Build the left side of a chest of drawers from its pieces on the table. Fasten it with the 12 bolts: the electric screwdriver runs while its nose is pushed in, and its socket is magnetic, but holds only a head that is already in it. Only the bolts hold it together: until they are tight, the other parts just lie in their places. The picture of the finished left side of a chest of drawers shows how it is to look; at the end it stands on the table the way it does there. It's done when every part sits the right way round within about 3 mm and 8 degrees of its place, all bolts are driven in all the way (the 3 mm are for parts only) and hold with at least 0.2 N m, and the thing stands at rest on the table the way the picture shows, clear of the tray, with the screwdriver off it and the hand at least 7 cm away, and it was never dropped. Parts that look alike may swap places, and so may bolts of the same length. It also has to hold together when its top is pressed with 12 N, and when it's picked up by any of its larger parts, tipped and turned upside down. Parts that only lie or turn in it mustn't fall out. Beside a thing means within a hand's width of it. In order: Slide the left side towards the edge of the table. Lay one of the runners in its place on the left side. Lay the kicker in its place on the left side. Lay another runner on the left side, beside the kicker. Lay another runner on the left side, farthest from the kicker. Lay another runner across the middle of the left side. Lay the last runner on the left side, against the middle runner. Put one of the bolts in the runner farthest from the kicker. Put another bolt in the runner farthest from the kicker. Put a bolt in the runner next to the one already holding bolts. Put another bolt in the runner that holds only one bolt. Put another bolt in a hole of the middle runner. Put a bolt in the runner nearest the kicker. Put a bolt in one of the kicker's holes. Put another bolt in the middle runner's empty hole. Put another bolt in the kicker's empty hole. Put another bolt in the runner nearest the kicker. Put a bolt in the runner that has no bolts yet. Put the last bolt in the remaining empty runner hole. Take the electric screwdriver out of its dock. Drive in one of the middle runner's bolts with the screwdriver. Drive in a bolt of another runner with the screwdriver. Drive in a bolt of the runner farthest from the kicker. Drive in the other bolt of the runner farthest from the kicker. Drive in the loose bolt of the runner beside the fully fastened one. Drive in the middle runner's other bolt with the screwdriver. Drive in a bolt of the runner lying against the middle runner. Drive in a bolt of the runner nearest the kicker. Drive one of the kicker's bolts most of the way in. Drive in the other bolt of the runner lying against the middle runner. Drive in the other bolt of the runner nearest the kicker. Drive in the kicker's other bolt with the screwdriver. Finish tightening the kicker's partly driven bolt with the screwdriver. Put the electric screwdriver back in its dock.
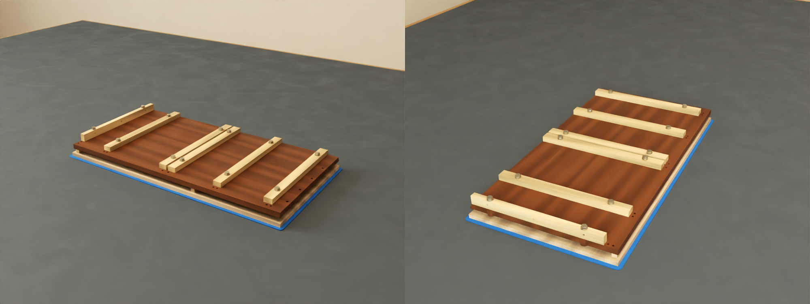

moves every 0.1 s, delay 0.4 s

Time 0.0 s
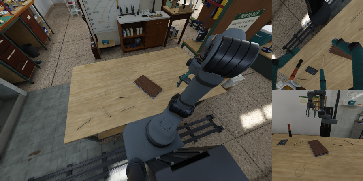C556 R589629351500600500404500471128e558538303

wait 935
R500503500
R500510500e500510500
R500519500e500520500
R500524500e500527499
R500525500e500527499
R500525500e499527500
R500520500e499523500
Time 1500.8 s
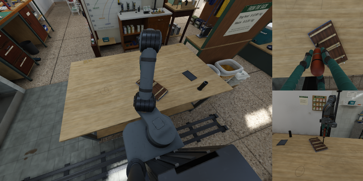C556 R517655399500600501555500583033e513551349

hold
hold
hold
hold
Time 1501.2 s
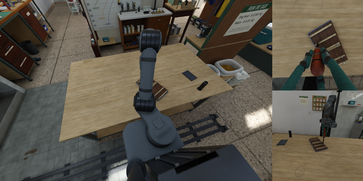C556 R517655399500600501555500583033e513551349

hold
hold
hold
hold
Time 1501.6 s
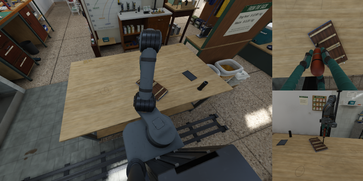C556 R517655399500600501555500583033e513551349

hold
hold
hold
hold
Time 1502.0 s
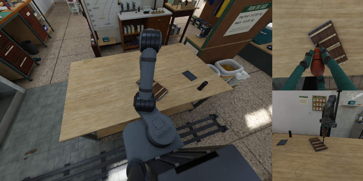C556 R517655399500600501555500583033e513551349

hold
hold
hold
hold
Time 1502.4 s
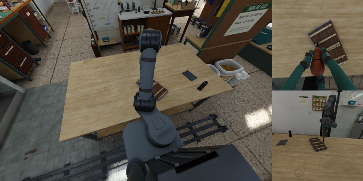C556 R517655399500600501555500583033e513551349

hold
hold
hold
hold
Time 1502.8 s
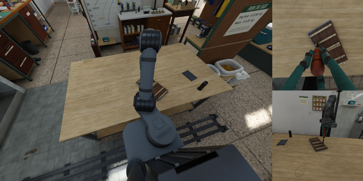C556 R517655399500600501555500583033e513551349

hold
hold
hold
hold
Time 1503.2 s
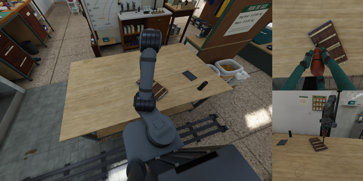C556 R517655399500600501555500583033e513551349

hold
hold
hold
hold
hold
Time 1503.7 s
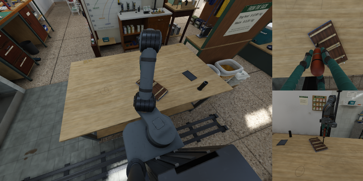C556 R517655399500600501555500583033e513551349

hold
hold
hold
hold
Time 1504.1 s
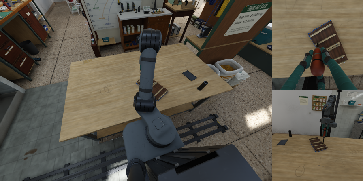C556 R517655399500600501555500583033e513551349

hold
hold
hold
hold
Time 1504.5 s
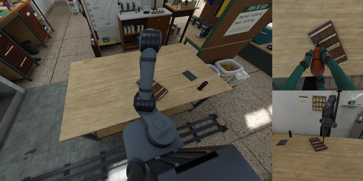C556 R517655399500600501555500583033e513551349

hold
hold
hold
hold
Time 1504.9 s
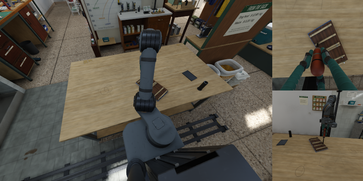C556 R517655399500600501555500583033e513551349

hold
hold
hold
hold
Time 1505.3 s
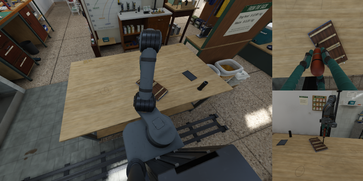C556 R517655399500600501555500583033e513551349

hold
hold
hold
hold
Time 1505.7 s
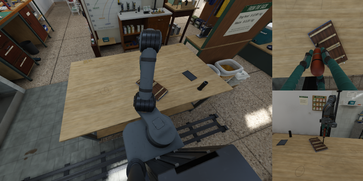C556 R517655399500600501555500583033e513551349

hold
R501504500
R501502500
R501501500
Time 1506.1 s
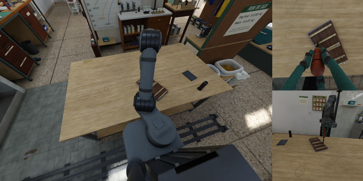C556 R517655399500600501555500583033e513551349

R501500499
R501499499
R500498500
R500498500
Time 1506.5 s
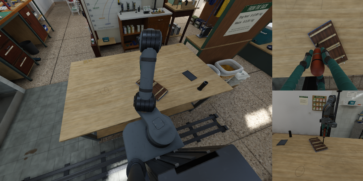C556 R517655399500600500555500583033e513551349

R500496500
R501492498
R502488497
R504488491500504500500
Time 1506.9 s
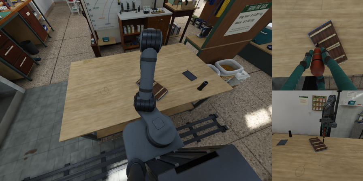C556 R517654399500600500555500583033e513551348

R509489484499510500500
R513492478499514500500
R515494476499515500500
R514497479499513500500
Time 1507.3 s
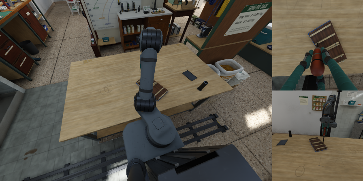C556 R518651398500600501556499583033e513549345

R510500484499509499500
R505501491499505499500
R502500496
R501499500500500500500
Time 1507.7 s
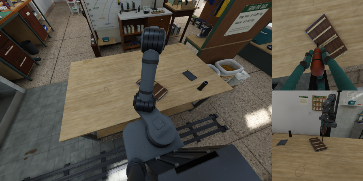C556 R523648389500600500571500570033e515545338

hold
R500499500
hold
hold
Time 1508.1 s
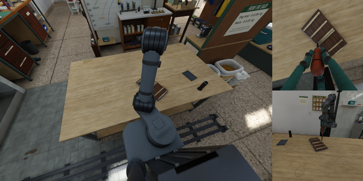C556 R526649386500600500576500565033e515545336

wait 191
R500499500500501500500
R500499500500507500500
R501499500500513500500
R501499500500515500500
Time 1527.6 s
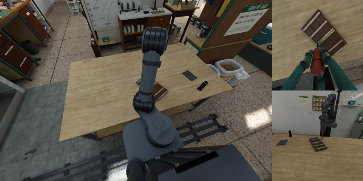C556 R526649386500600500575500566033e515545336

R500498500500515500500
R500498500500515500500
R500499500500515500500
R500499500500514500500
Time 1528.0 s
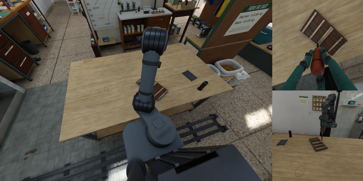C556 R526649386500600500585500553033e515545336

R500499500500513500500
R501499500500508500500
hold
R500499500
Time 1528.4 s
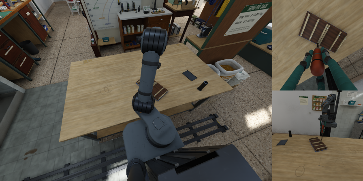C556 R526648386500600500594500533033e514545336

hold
hold
hold
hold
hold
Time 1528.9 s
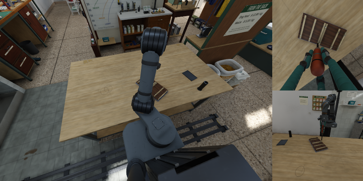C556 R526648386500600500596500527033e514545336

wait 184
R501500500
R502501502
R503503503500501500500
R503504504
R502505503
R501504501
R500502500
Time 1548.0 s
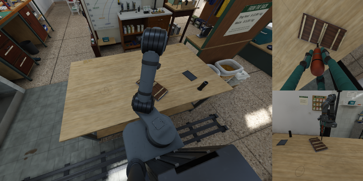C556 R527650387500600500597500526033e515546337

hold
hold
hold
hold
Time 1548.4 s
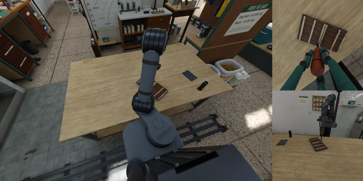C556 R527651388500600500597500526033e515547339

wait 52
R501499499
hold
hold
hold
hold
hold
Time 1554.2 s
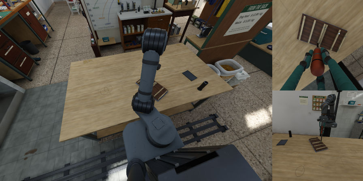C556 R527651387500600500597500526033e515547339

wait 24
R500500500
R500502500e500505498
hold
hold
hold
hold
hold
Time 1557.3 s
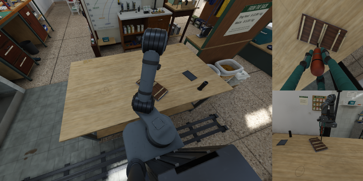C556 R528650388500600500597500526033e515546338

hold
hold
hold
hold
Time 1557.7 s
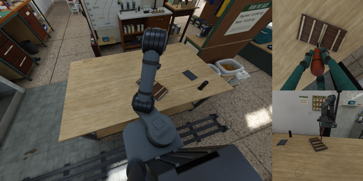C556 R528651388500600500597500526033e515546339

hold
hold
hold
hold
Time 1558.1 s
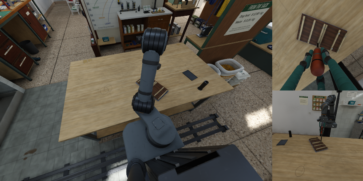C556 R528651388500600500597500526033e515546339

hold
hold
hold
hold
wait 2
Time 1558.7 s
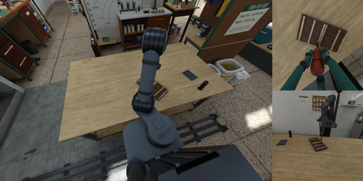C556 R528651388500600500597500526033e515546339

hold
hold
hold
hold
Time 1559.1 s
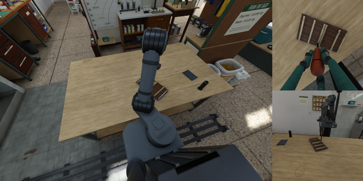C556 R528651388500600500597500526033e515546339

hold
hold
hold
hold
hold
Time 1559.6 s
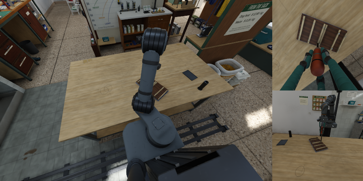C556 R528651388500600500597500526033e515546339

hold
hold
hold
hold
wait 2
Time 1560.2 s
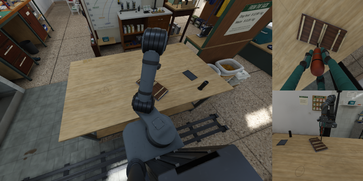C556 R528651388500600500597500526033e515546339

hold
hold
hold
hold
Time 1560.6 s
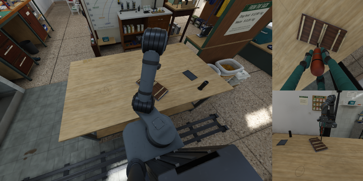C556 R528651388500600500597500526033e515546339

hold
hold
hold
hold
hold
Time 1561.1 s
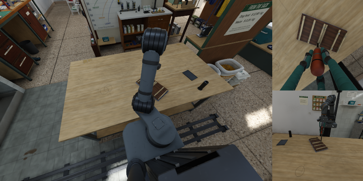C556 R528651388500600500597500526033e515546339

hold
hold
hold
hold
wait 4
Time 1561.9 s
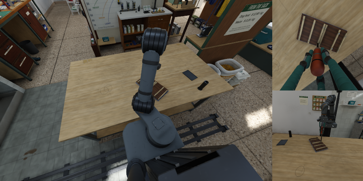C556 R528651388500600500597500526033e515546339

hold
hold
hold
hold
hold
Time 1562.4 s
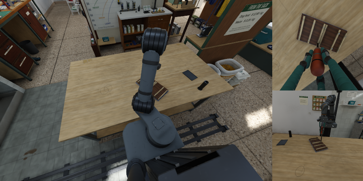C556 R528651388500600500597500526033e515546339

hold
hold
hold
hold
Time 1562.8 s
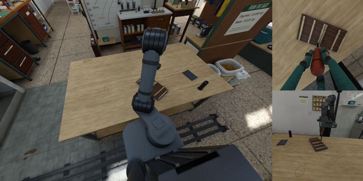C556 R528651388500600500597500526033e515546339

hold
hold
hold
hold
hold
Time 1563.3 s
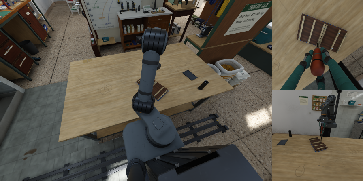C556 R528651388500600500597500526033e515546339

hold
hold
hold
hold
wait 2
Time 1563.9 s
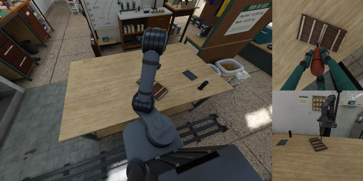C556 R528651388500600500597500526033e515546339

hold
hold
hold
hold
R500500499
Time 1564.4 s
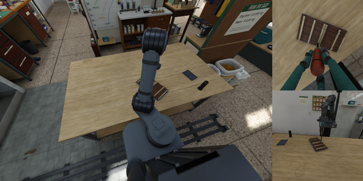C556 R528651388500600500597500526033e515546339

hold
R501500500
R501500500500500501500
hold
hold
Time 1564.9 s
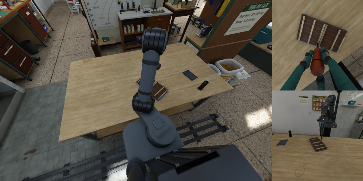C556 R528651387500600500597500526033e515546338

hold
hold
hold
hold
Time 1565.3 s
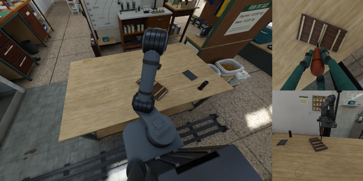C556 R528651387499600500597501526033e516546339

hold
hold
hold
hold
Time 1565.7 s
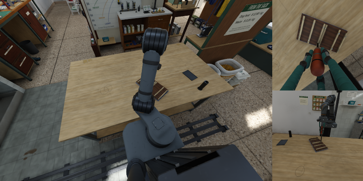C556 R528651387500600500597500526033e516546339

hold
hold
hold
hold
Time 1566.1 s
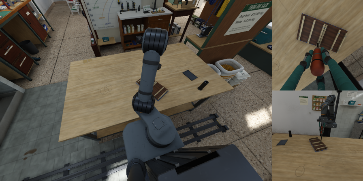C556 R528651387500600500597500526033e516546339

hold
hold
hold
hold
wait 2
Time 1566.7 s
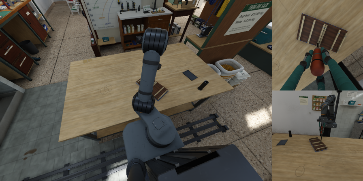C556 R528651387500600500597500526033e516546339

hold
hold
hold
hold
